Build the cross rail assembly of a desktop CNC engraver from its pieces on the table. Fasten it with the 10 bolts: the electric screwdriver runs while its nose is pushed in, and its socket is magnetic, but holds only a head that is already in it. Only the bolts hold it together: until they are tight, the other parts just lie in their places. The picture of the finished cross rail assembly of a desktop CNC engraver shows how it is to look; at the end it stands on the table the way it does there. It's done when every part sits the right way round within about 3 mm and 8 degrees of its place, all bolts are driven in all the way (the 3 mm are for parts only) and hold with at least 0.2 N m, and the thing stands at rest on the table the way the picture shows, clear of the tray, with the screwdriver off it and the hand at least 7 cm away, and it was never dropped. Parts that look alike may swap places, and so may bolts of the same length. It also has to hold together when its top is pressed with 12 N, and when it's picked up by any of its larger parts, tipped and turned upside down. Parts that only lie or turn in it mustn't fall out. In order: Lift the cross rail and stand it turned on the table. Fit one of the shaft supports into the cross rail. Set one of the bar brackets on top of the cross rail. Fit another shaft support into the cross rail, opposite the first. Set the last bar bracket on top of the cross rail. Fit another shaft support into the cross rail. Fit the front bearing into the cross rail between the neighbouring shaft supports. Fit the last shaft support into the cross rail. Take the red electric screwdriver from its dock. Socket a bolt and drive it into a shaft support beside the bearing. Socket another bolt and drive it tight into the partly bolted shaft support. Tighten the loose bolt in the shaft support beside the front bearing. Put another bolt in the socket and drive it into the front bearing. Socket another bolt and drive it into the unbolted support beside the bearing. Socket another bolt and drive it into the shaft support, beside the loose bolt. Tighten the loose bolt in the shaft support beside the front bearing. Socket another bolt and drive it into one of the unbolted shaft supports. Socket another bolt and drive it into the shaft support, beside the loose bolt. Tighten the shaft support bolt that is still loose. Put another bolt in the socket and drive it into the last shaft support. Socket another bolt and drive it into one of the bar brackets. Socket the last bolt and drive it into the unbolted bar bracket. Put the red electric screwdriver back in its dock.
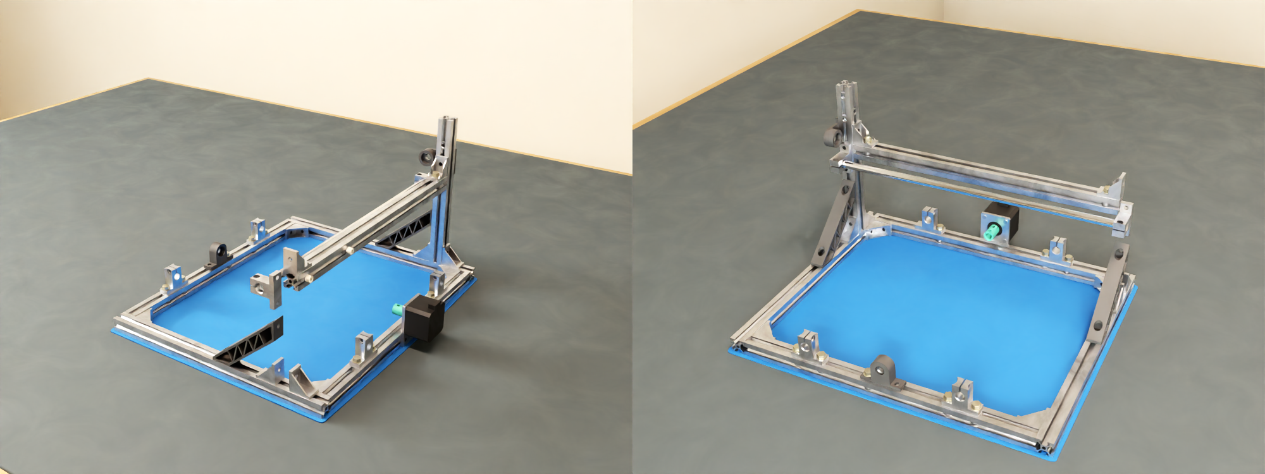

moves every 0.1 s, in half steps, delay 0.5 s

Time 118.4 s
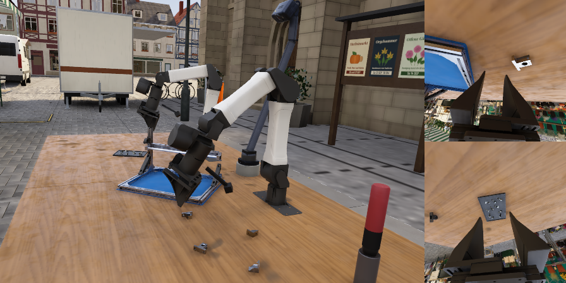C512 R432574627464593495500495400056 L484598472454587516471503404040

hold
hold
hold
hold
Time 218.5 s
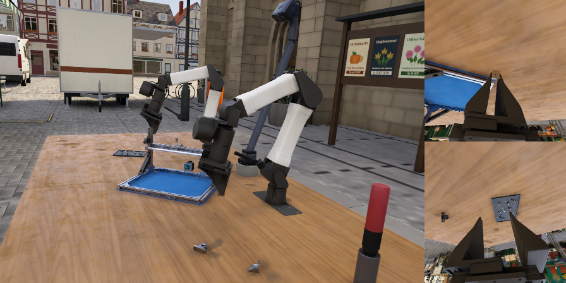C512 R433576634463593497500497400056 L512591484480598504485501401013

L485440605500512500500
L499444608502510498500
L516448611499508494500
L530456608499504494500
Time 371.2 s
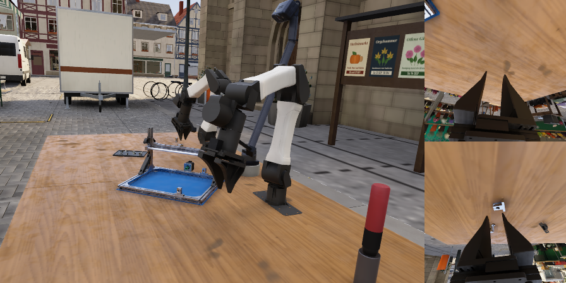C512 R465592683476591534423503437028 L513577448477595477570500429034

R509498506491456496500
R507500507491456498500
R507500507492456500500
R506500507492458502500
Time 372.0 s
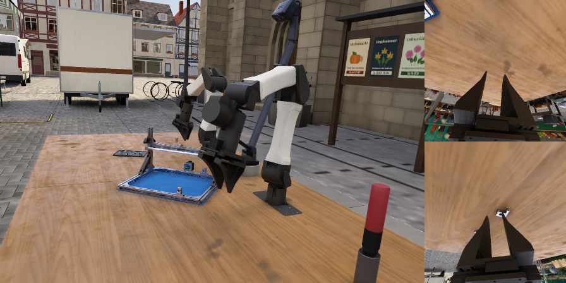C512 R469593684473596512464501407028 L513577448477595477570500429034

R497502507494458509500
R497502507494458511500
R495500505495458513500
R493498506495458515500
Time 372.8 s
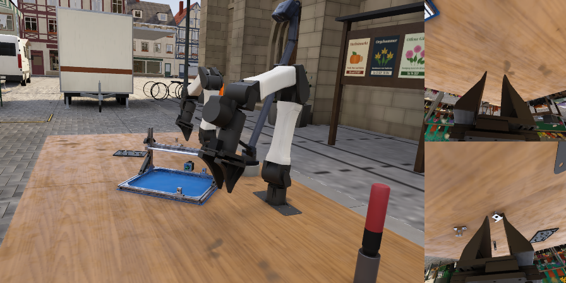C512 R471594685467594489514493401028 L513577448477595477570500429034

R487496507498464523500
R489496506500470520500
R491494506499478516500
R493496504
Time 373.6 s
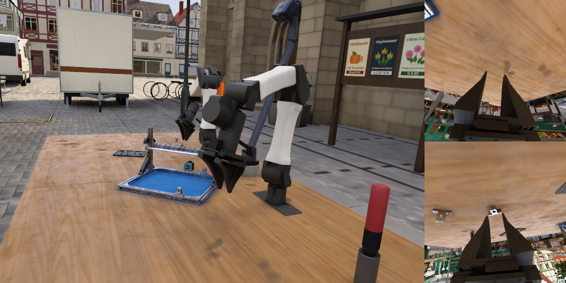C512 R468593686457585470556498417028 L513577448477595477570500429034

hold
hold
hold
hold
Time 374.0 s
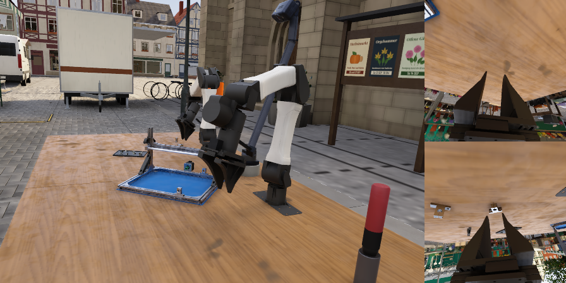C512 R467593686456584468559500419028 L513577448477595477570500429034

hold
hold
hold
hold
hold
hold
hold
hold
hold
R498498502
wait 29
R497500496
R496504493498500500500
R491512487
R487520484496500501500
R484526483
R485526485
R487528486
R489528488
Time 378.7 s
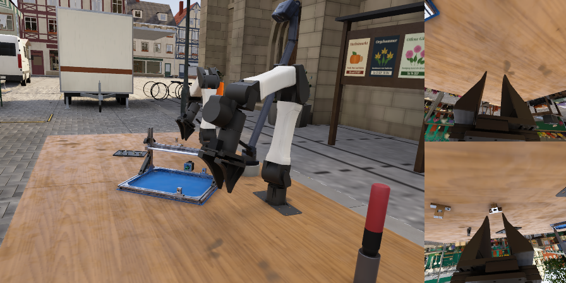C512 R467594686456584468559500419028 L513577448477595477570500429034

R490522492496500501500
R493516493
hold
hold
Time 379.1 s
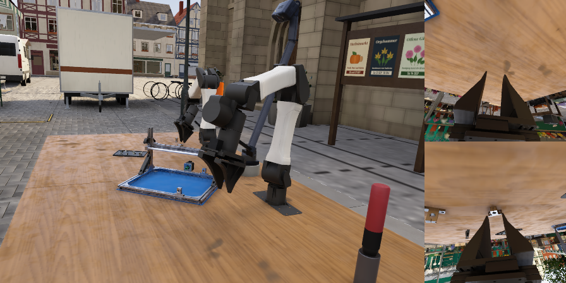C512 R465597683456584467560500420028 L513577448477595477570500429034

hold
R497508495498500500472
hold
R497506495
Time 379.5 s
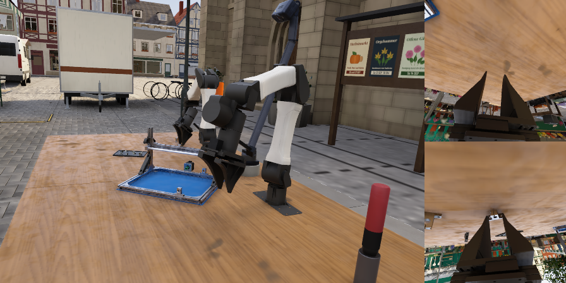C512 R464600683456584467560500420028 L513577448477595477570500429034

hold
hold
hold
hold
hold
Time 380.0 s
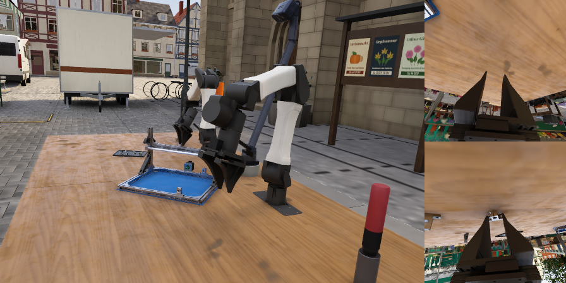C512 R464600683456584467560500420028 L513577448477595477570500429034

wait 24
R499504496
R498496500500500500500
R496488503502500502500
R496480503502500500500
R496472503502500498500
R496468503503500495500
R498470500502500491500
R500482498501500484500
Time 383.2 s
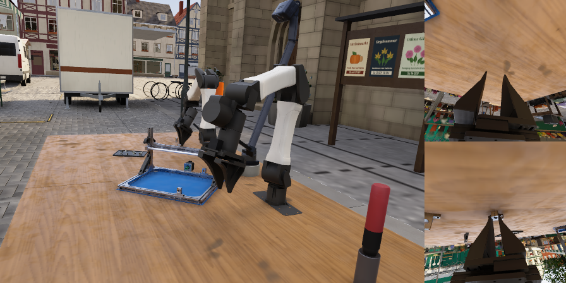C512 R464600683456583467560500420013 L513577447477595477570500429034

R500490498499498476500
R498492500502498469500
R496494503505498462500
R495494503510500459500
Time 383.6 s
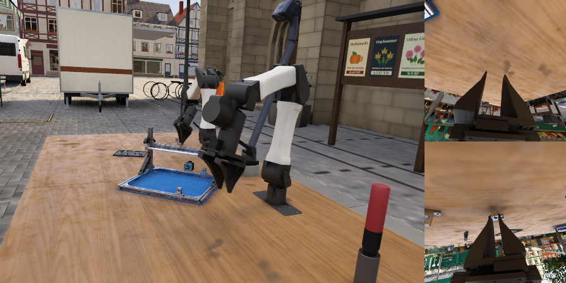C512 R463597683457584467560499420013 L513577447477595477570500429034

R492494502512500457500
R492494500514500456500
R491494498516500458500
R491494496520500459500
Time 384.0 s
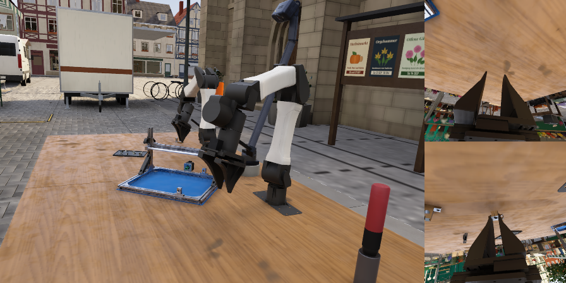C512 R463595682470590467560491420013 L513577447477595477570500429034

R489494494520500459500
R488498492523500461500
R490500492523498461500
R493500487525498462500
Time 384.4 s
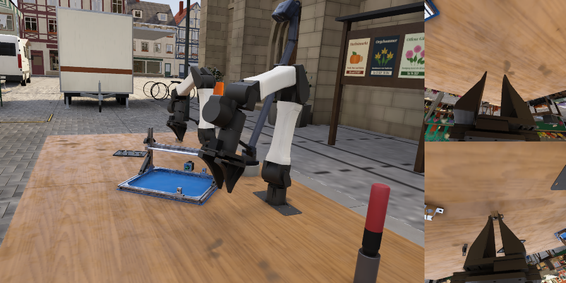C512 R462594683493596474557483419013 L513577447477595477570500429034

R493500485525496462500
R489500486528496466500
R485500489532494467500
R482498489535492472500
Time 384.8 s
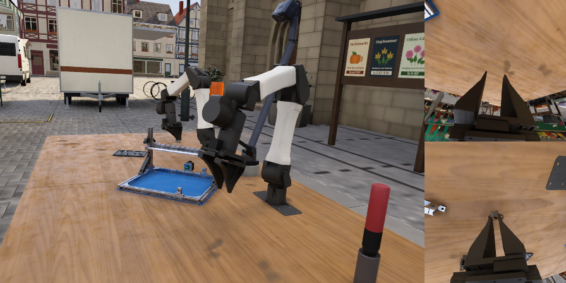C512 R460594682515598487552481417013 L513577447477595477570500429034

R475498489538490476500
R467500488540490484500
R463504489538490488500
R469510490535490491500
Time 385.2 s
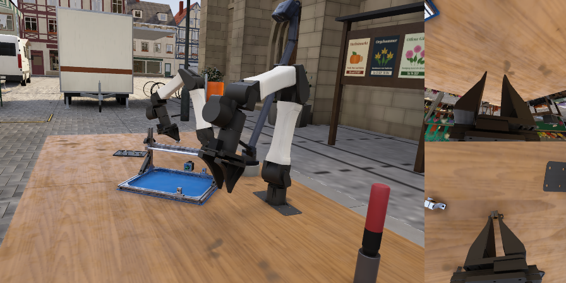C512 R459594679535594502550483415013 L513577447477595477570500429034

R478516490527492492500
R484518493520494496500
R489518498
R494514499
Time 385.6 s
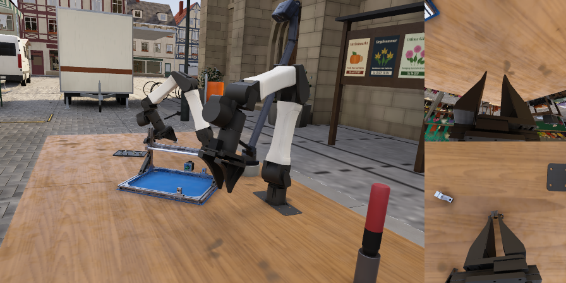C512 R455595677546586524553496415013 L513577447477595477570500429034

R498512500
hold
hold
hold
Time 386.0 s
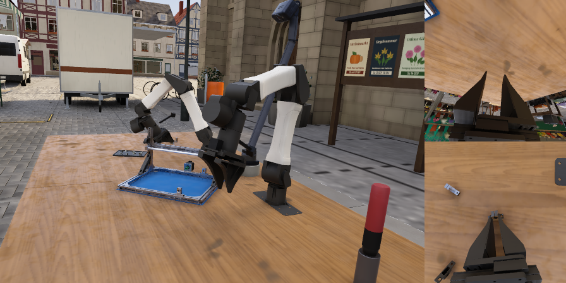C512 R451597675547579538557506418013 L513577447477595477570500429034

hold
hold
hold
hold
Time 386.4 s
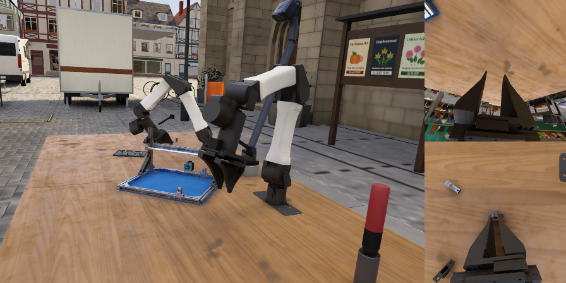C512 R451598676547579539557506418013 L513577447477595477570500429034

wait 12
R500506500500498498500
R502508502
R503512504
R505514505502500498500
R505514505
hold
hold
R503506504
R500502500500498500500
R500498498500498502521
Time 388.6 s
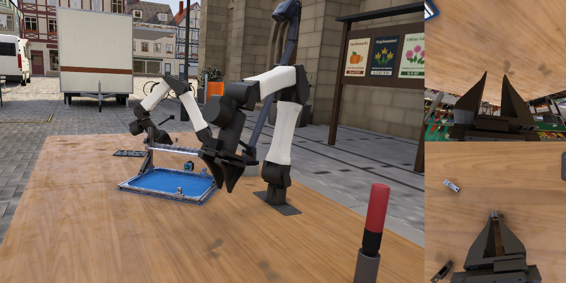C512 R451599676547579539557506418013 L513577447477595477570500429034

hold
R500498500
hold
hold
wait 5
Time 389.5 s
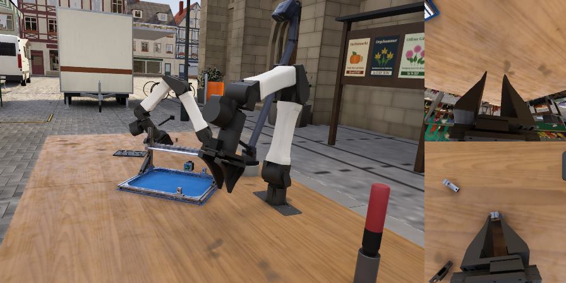C512 R451599676547579539557506418034 L513577447477595477570500429034

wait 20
R498496498
R495492497500500502500
R491484494
R486474491499502504494
R481466487
R482462489497502507500
R487466497493504507500
R495474505488506511500
R498482511483508516500
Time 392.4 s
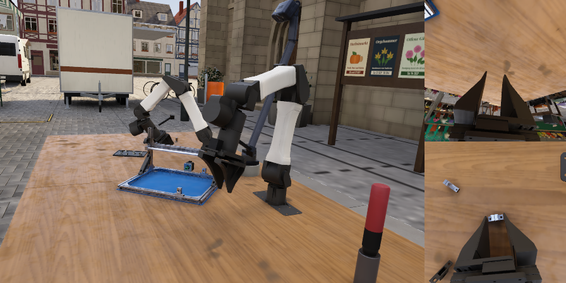C512 R450598675547579539557506418032 L513577447477595477570500429034

R501486516478512521500
R502488520475512526500
R500490522471512528500
R504494520469510529500
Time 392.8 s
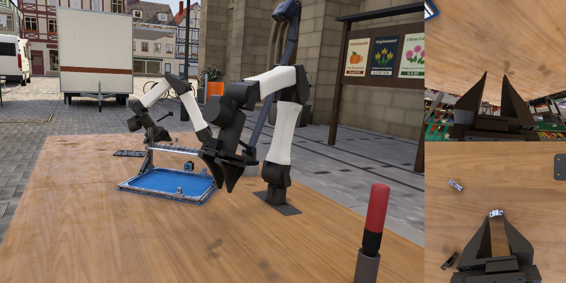C512 R448593674545582535555505417028 L513577447477595477570500429034

R509496516467510529500
R509496514470508533500
R511498512470506535500
R510498510472504534500
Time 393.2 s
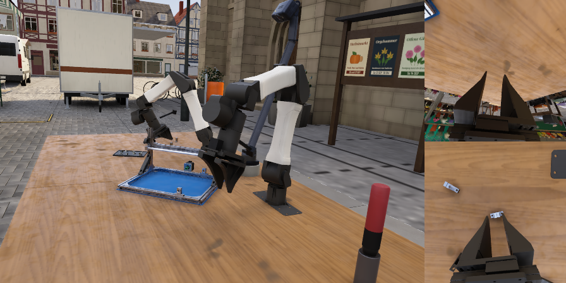C512 R450592677538590520549498413028 L513577447477595477570500429034

R510500508472502534500
R509502506473500536500
R509504502475498538500
R506504499477498539500
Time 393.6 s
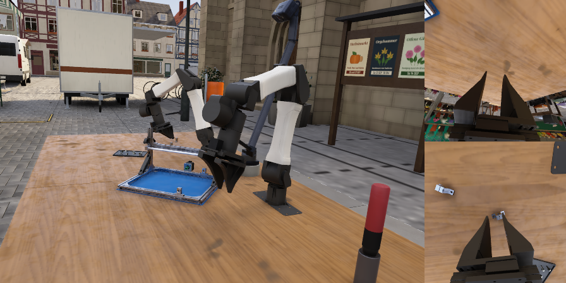C512 R451592680522597500546489412028 L513577447477595477570500429034

R504502497480498541500
R500502500482498542500
R498500500486498544500
R498500500488498543500
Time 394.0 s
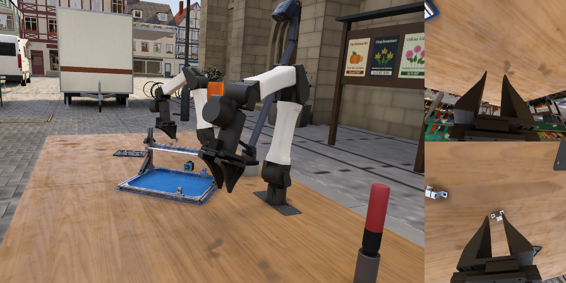C512 R453592681503598483548484414028 L513577447477595477570500429034

R498498498491498545500
R497496496493498544500
R496496493493498544500
R496496493495498538500
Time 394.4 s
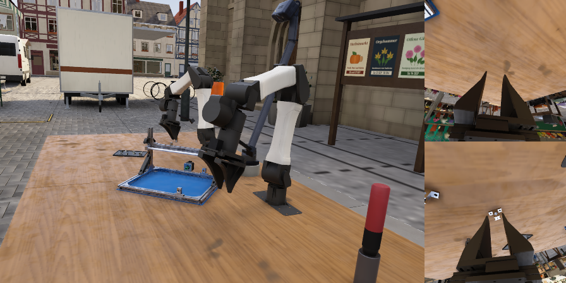C512 R453593680480594471553485416028 L513577447477595477570500429034

R497496495498500531500
R497498496500500520500
R500498498500500512500
R500498500
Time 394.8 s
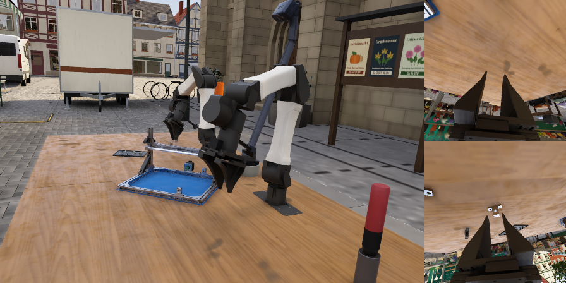C512 R453593680458584465556494418028 L513577447477595477570500429034

hold
hold
hold
hold
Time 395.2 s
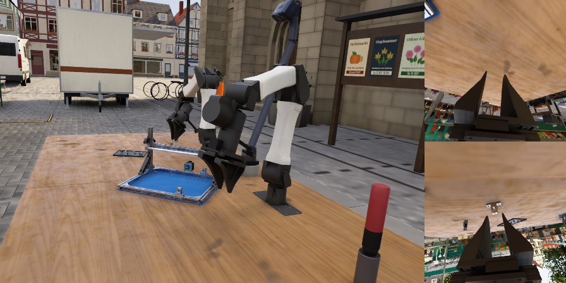C512 R453593679448577464557499418028 L513577447477595477570500429034

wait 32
R498500498
R494504493498500502500
R490510490
R485518489496500501500
R483524485
R482528483496502501500
R486528482
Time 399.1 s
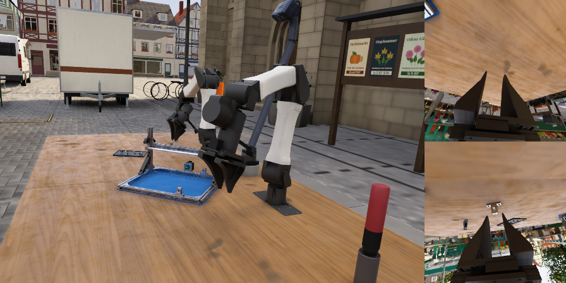C512 R453593679448577463557500418028 L513577447477595477570500429034

R489524486
R492516489
hold
hold
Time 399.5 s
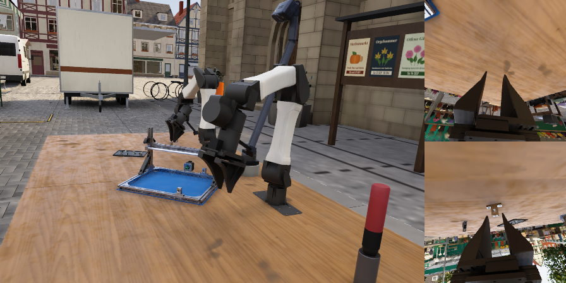C512 R451596677447577463557500418028 L513577447477595477570500429034

hold
R499506494498500500472
hold
hold
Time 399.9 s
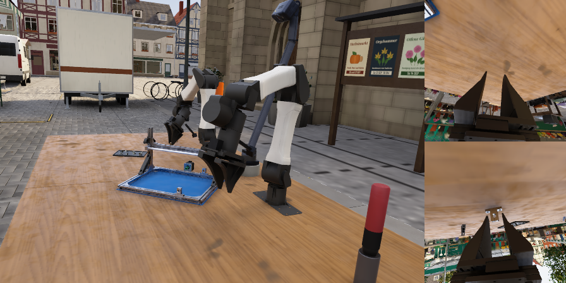C512 R449598676447577464557500418028 L513577447477595477570500429034

R498506492
hold
hold
hold
hold
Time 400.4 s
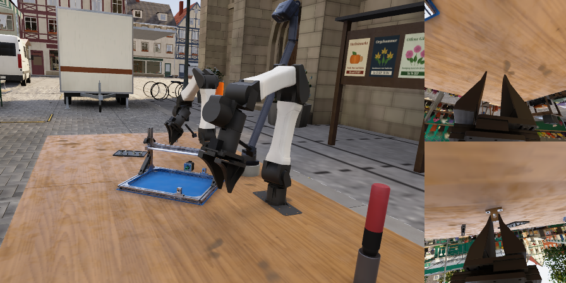C512 R449598676447577464557500418013 L513577447477595477570500429034

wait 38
R499506494
hold
hold
hold
hold
hold
hold
hold
hold
R499502496
R498494500500500502500
R496486503502500502500
R494478501
R488474502504500499500
R478474502504498497500
R464476501504494497500
R447480499505490497500
R427486490505488497500
R410488479507486494500
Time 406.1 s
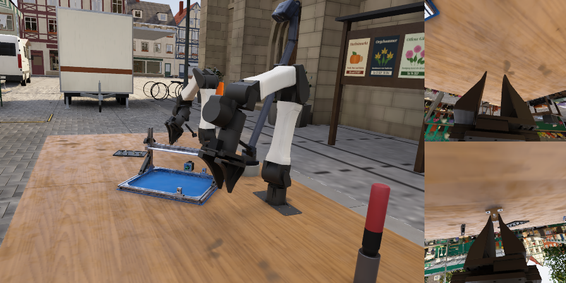C512 R449597676447577464556499417013 L513577447477595477570500429034

R396484468507484496500
R390476459510482498500
R389472447510484500500
R391472436509484502500
